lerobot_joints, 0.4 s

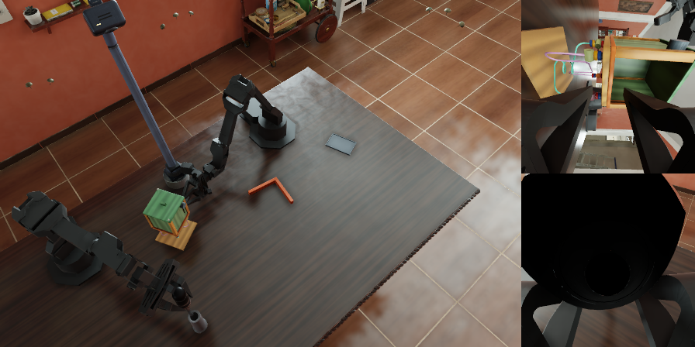R joints 21 9 79 7 53 -11, 551 -258 269, 55 32 -77, 50 -87 0, 36. L joints 80 28 124 6 -63 87, 171 -56 100, 27 -96 1, 0 1 100, 36. Camera 941 -272 1317, -46 34 -82, 63 77 -3
{"right_j1.pos": 21.1, "right_j2.pos": 8.9, "right_j3.pos": 79.2, "right_j4.pos": 7.4, "right_j5.pos": 52.8, "right_j6.pos": -11.3, "right_grip.pos": 55, "left_j1.pos": 80.2, "left_j2.pos": 28.4, "left_j3.pos": 124.0, "left_j4.pos": 6.3, "left_j5.pos": -63.3, "left_j6.pos": 87.2, "left_grip.pos": 55}

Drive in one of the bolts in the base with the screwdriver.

{"right_j1.pos": 21.1, "right_j2.pos": 8.8, "right_j3.pos": 79.0, "right_j4.pos": 7.4, "right_j5.pos": 52.8, "right_j6.pos": -11.3, "right_grip.pos": 48, "left_j1.pos": 80.3, "left_j2.pos": 28.4, "left_j3.pos": 124.0, "left_j4.pos": 6.3, "left_j5.pos": -63.3, "left_j6.pos": 87.2, "left_grip.pos": 55}
